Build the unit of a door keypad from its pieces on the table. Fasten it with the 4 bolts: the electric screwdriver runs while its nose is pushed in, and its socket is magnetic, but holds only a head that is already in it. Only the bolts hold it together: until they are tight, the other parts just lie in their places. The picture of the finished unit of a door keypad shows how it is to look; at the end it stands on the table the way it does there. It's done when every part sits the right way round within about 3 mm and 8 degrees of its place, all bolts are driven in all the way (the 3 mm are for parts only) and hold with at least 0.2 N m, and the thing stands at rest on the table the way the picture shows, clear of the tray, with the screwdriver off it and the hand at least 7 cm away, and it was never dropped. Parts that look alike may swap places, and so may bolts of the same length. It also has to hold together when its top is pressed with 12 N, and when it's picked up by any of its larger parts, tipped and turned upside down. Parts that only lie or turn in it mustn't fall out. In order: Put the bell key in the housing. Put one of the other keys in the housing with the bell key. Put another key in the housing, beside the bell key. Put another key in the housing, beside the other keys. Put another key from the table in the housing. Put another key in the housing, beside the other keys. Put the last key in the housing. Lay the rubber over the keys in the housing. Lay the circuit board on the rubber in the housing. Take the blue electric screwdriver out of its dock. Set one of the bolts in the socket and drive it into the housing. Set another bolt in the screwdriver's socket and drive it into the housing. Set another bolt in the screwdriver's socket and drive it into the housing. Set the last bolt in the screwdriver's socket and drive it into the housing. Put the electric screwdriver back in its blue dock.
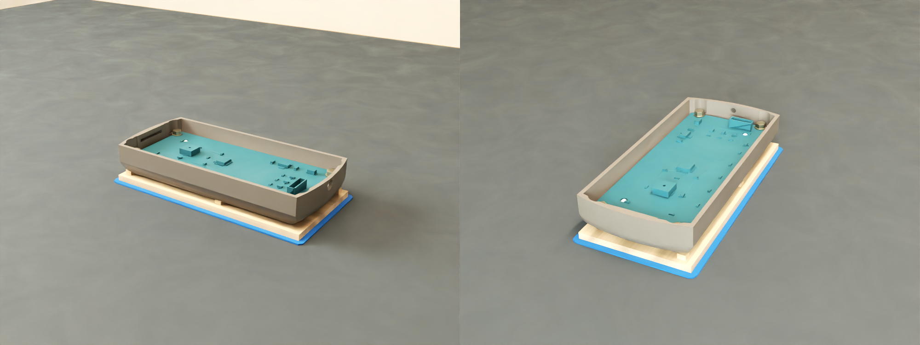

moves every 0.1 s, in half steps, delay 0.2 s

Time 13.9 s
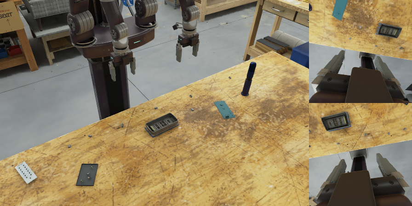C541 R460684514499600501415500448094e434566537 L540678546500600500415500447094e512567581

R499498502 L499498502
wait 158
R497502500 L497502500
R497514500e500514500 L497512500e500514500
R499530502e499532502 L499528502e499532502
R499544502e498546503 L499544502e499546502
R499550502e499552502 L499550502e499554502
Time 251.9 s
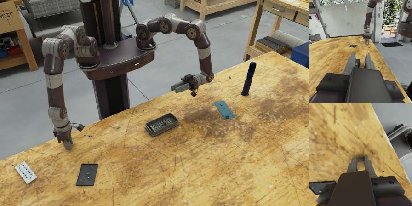C541 R390756466500600501492499600025e394635495 L523714526415500447448526582030e552650571

hold
R500494500 L499498502502500501494
R502478497498498503500 L497498500511500508500
R504462491495496504500 L496500499526500516500
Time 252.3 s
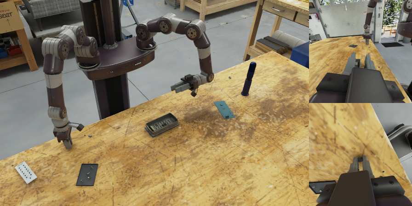C541 R390756466501600501492499600016e394635495 L523714526415500447448526582030e552650571

R512460479487490508500 L494500501530500519500
R519464470479482512500 L494498501532500521500
R524468463473476510500 L494498498530500519500
R528470461471474506500 L494498498530500519500
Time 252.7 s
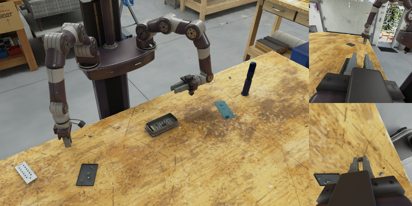C541 R392749463496600494486506599016e397630497 L522714526415500447447504584024e551650570

R531472461470476501500 L494498498530500519500
R534472460471476496500 L494498498532500521500
R538472464472474495500 L494498498532500521500
R546472467472472495500 L494498498532500518500
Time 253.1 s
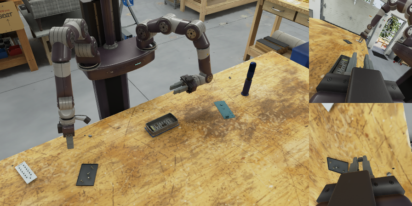C541 R398743454496596472468526591016e402626501 L521714525415500447448477582024e551650569

R557474469474472491500 L494498498532500518500
R566476476478472489500 L494498498530500519500
R577478486482470487500 L493498500530500519500
R585476495483466486500 L493498500530500519500
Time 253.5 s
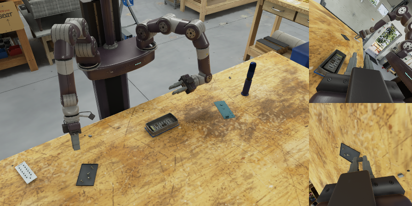C541 R408737446508589454453544577016e404623502 L520714524415500447453451573024e550649569

R587478506487466483500 L494498498530500519500
R584480513490466483500 L494500498530500519500
R580482518492464484500 L494500498532500521500
R576482525494464484500 L494498498532500521500
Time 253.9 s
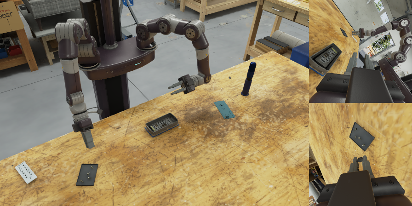C541 R426733445528581449442556558016e408622502 L518714523415500447463429559024e550649568

R571484528494464484500 L492498497530500519500
R568486532496464485500 L492498497530500519500
R569486535496464485500 L492498497530500519500
R566486538495464487500 L494498498530500519500
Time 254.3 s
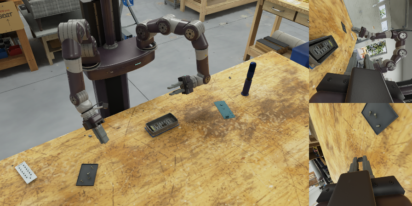C541 R443729450549575455435566539016e411621502 L517714522415500447475412540024e549649567

R564486541495464487500 L494500498530500519500
R560484543496464485500 L493500500530500519500
R553484546496464485500 L493498500530500519500
R549486548496464485500 L493496500530500519500
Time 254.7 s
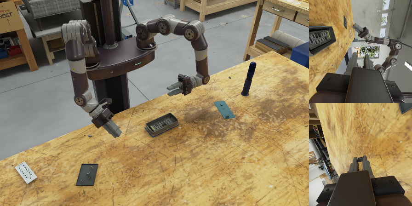C541 R457726458566568468434573519016e414622501 L516714521415500447489402518024e548649566

R547488548496464485500 L493498500530500519500
R544488549495464487500 L494498498530500519500
R540486551493464485500 L494498498532500521500
R537486551494464484500 L494498498530500519500
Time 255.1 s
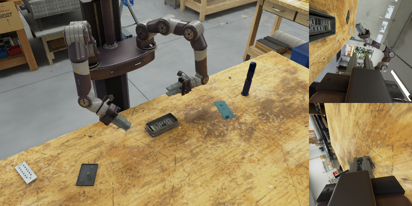C541 R468723468579559486440580500016e417624500 L514714521415500447504400494024e548649565

R534488552496464482500 L492498497530500519500
R531490549494466481500 L492496497530500519500
R529490548492468480500 L492496497532500518500
R529488548492468480500 L494498498532500518500
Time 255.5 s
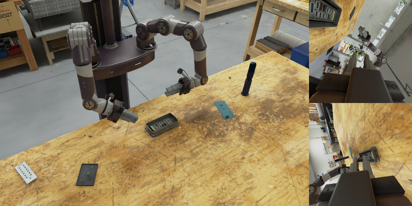C541 R475721478586551503450585485016e420627499 L513714520415500447517405474024e547649564

R527488549494468478500 L493498500532500521500
R523488546494470478500 L493498500530500519500
R520488544493472475500 L494498498530500519500
R519488543494472474500 L494498498530500519500
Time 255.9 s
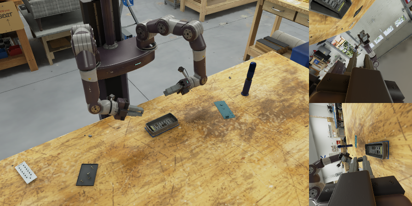C541 R483719489590537524472591469016e423631497 L512714519415500447531419450024e546648563

R519488543493474473500 L491498499532500521500
R516488539494478471500 L491498499530500519500
R516488536493478468500 L483498493526500516500
R517488532493480468500 L472498485517500510500
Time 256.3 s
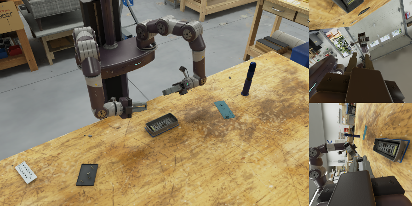C541 R487716498589521540496592460016e427638495 L510714519415500447542439433024e546648562

R518492530495486469500 L456498476510500507500
R522494528496490475500 L445500470503500502500
R526496526498496486500 L451500472
R526498521 L462498480
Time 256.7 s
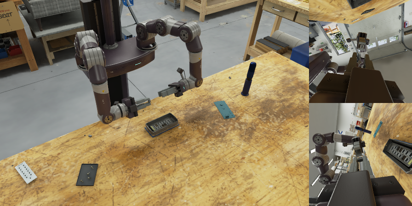C541 R491715505586503551522588458016e432646493 L503714514415500447546451426024e542647558

R518498513 L480496490
hold
R499498502
hold
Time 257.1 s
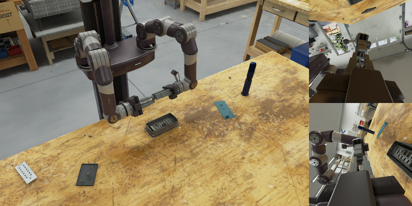C541 R496714508585500552526587457016e437648495 L497713510415500447546450426024e536647554

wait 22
L499500502500500500494
L498500499
L499498494
L497498493
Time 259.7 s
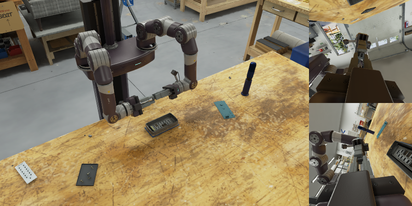C541 R496714508585500552526587457016e437648495 L497714510415500447546450426018e536647554

L493498495
L494498498
L496498499
L496500499
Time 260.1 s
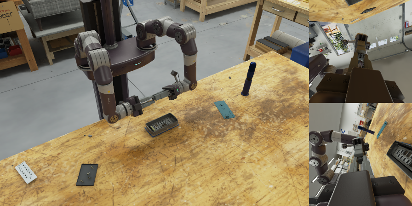C541 R496714508585500552526587457016e437648495 L497714509415500447546450426018e536647553

L496500499
L496498499
L494498498500500500482
hold
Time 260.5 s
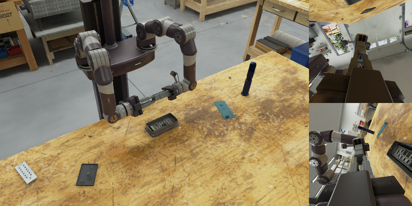C541 R496714508585500552526587457016e437648495 L496714508415500447546450426018e535647552

L500498503
R500498503
hold
hold
